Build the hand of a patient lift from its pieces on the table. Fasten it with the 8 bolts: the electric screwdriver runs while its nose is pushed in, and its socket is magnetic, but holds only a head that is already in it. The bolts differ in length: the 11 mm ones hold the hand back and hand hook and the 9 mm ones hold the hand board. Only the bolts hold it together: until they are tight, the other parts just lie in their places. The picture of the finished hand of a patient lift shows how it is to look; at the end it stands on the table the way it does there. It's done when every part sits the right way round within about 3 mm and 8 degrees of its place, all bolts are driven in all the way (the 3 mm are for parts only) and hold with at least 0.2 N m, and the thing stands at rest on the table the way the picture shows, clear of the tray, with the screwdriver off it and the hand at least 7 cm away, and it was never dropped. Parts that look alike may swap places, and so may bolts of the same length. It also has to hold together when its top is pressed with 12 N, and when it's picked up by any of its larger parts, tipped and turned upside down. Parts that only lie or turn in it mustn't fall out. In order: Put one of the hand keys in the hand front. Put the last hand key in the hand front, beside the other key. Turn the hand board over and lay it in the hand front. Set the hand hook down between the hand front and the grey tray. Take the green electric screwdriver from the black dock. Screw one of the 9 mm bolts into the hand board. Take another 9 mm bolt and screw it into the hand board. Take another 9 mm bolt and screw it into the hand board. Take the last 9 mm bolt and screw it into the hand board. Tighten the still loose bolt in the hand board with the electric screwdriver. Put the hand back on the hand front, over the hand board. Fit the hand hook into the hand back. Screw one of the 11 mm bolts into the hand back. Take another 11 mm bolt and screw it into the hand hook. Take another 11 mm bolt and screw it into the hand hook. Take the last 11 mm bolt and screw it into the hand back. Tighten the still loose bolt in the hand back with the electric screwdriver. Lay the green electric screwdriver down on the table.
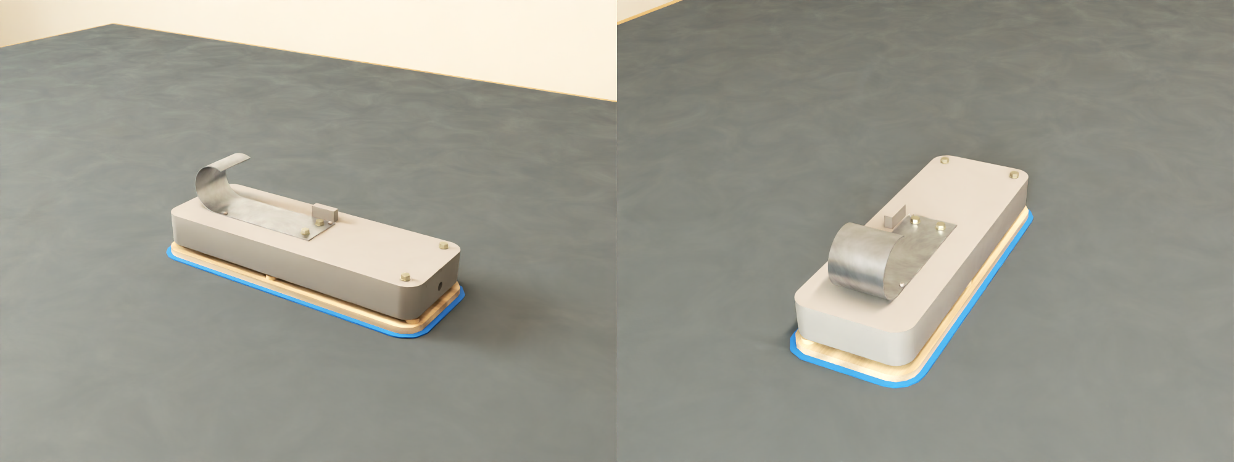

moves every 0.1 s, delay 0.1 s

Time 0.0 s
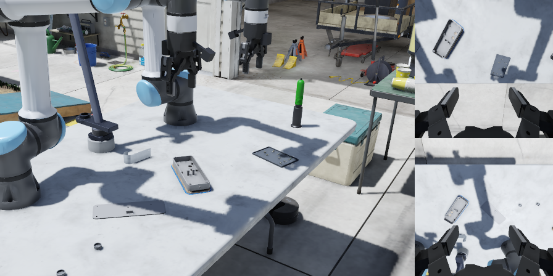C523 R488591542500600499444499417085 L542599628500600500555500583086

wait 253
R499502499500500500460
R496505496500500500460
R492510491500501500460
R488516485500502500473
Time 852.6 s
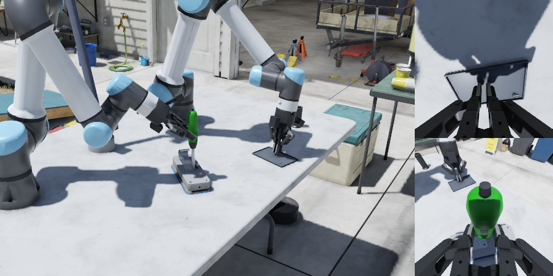C523 R493647598579561510514499401032 L571680646484598491550500414008

L500504500
R500503500 L500504500
hold
hold
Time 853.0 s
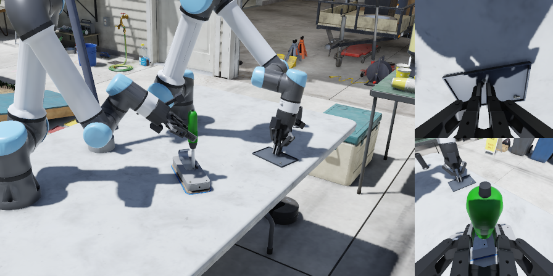C523 R493647598579561510514499401032 L571681646482598490550500413008

L500501500
hold
R500503500
hold
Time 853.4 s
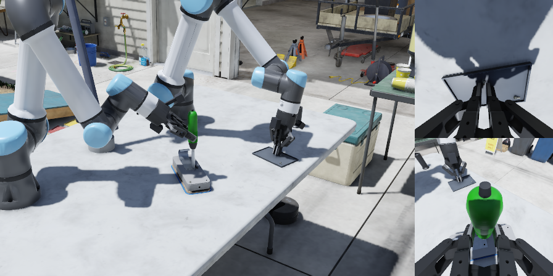C523 R493647598579561510514499401032 L571682646482598490550500413008

hold
R500503500
hold
hold
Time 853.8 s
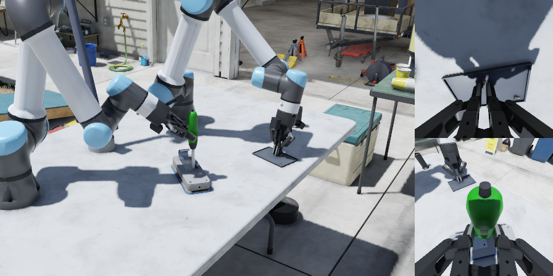C523 R493647598579560510514499401032 L571682646482598490550500413008

hold
R500503500
hold
hold
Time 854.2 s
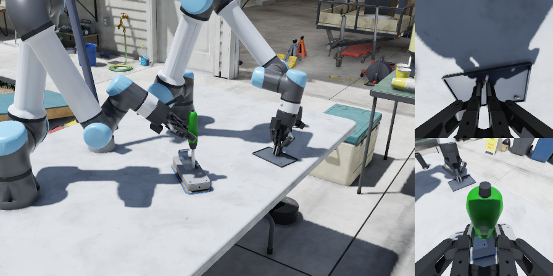C523 R493647598579561510514499401032 L571682646482598490550500413008

R500503500
hold
hold
R500503500
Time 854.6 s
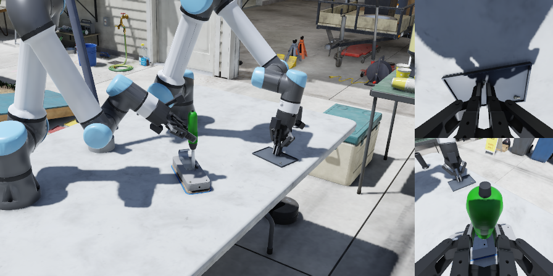C523 R493647598579561510514499401032 L571682646482598490550500413008

hold
hold
hold
R500503500
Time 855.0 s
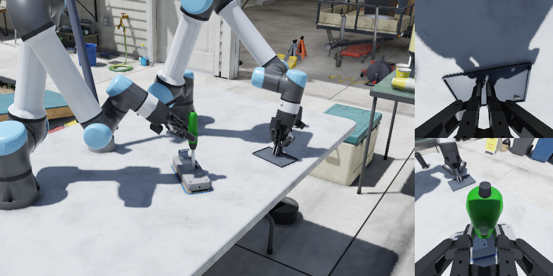C523 R493648598579561510514499401032 L571682646482598490550500413008

hold
hold
hold
R500503500
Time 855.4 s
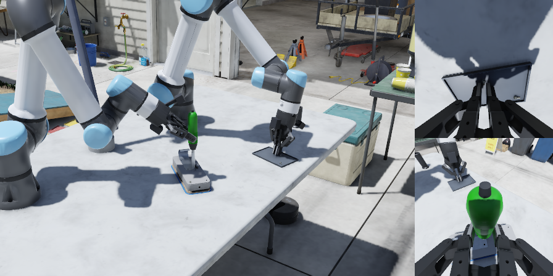C523 R493648598579561510514499401032 L571682646482598490550500413008

hold
hold
R500503500
hold
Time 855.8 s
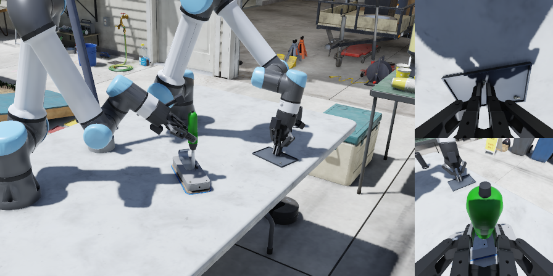C523 R493648598579561510514499401032 L571682646482598490550500413008

R500503500
hold
hold
hold
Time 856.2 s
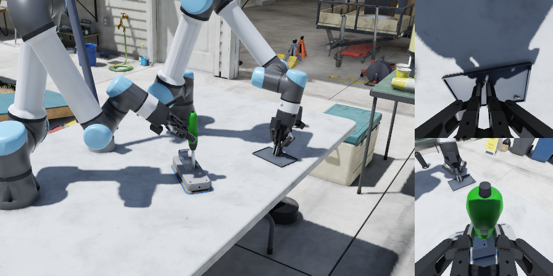C523 R493648598579560510514499401032 L571682646482598490550500413008

hold
hold
hold
hold
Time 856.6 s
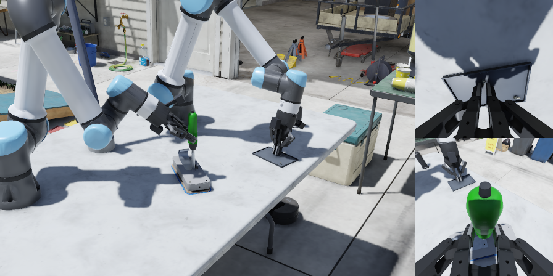C523 R493648598579560510514499401032 L571682646482598490550500413008

R500502500
R500501500499499501500
R500500500499498501500
R500499500500497501500
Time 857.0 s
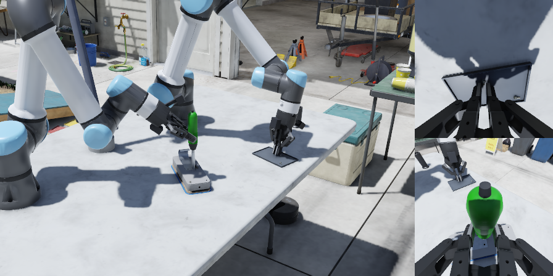C523 R493648598579561511514499401032 L571682646482598490550500413008

R500499500500497500500
hold
R500500500500499500500
hold
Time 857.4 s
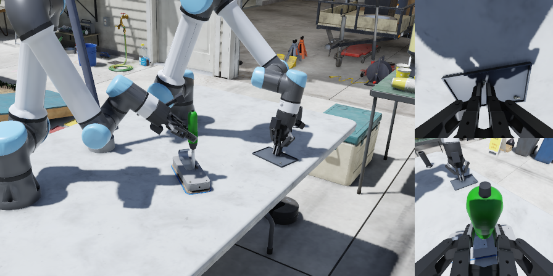C523 R493647598578561513518499402032 L571682646482598490550500413008

hold
hold
hold
hold
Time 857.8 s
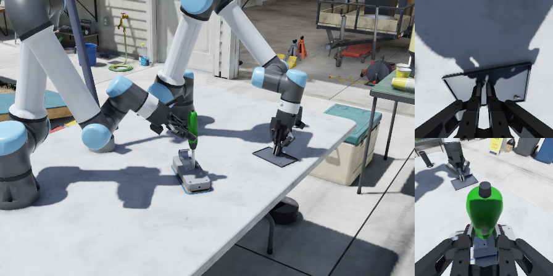C523 R493647598578561514518499402032 L571682646482598490550500413008

hold
hold
hold
hold
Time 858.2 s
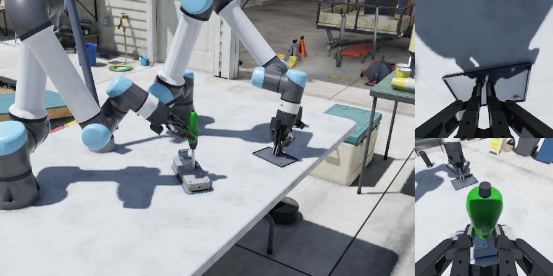C523 R493647598578561514518499402032 L571682646482598490550500413008

hold
hold
hold
hold
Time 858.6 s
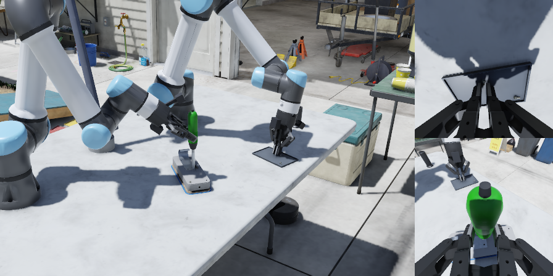C523 R493647598578561514518499402032 L571682646482598490550500413008

hold
hold
hold
hold
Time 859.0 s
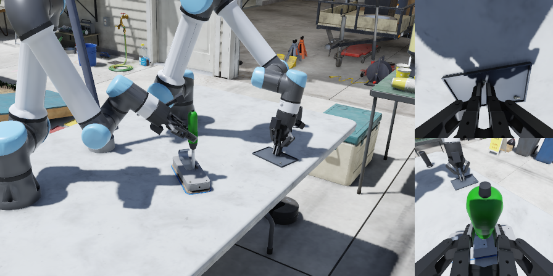C523 R493647598578561514518499402032 L571682646482598490550500413008

hold
hold
hold
hold
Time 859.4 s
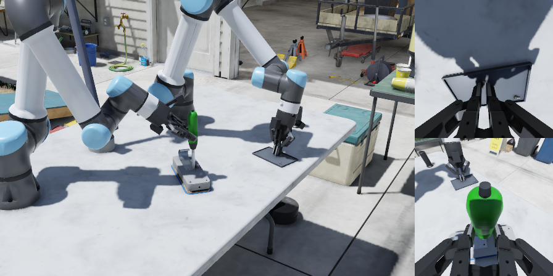C523 R493647598578561514518499402032 L571682646482598490550500413008

hold
hold
hold
hold
